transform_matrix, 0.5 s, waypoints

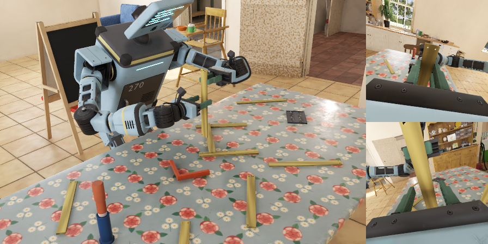R 591 -81 270, 0 100 0, 100 0 0, 58. L 591 -59 348, 0 -100 0, -100 0 0, 30. Base. Camera 1505 -1066 810, -65 62 -43, 70 71 -4
right matrix: 0.000 1.000 0.001 0.591 0.002 -0.001 1.000 -0.081 1.000 0.000 -0.002 0.270; gripper: 0.058
left matrix: 0.005 -1.000 0.000 0.591 0.005 0.000 -1.000 -0.059 1.000 0.005 0.005 0.348; gripper: 0.030
base: 0.000 0.000 0.000

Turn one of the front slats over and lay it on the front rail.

right matrix: -0.002 1.000 0.001 0.591 0.002 -0.001 1.000 -0.131 1.000 0.002 -0.002 0.270
left matrix: 0.016 -1.000 0.000 0.592 -0.024 -0.001 -1.000 -0.036 1.000 0.016 -0.024 0.342; gripper: 0.001
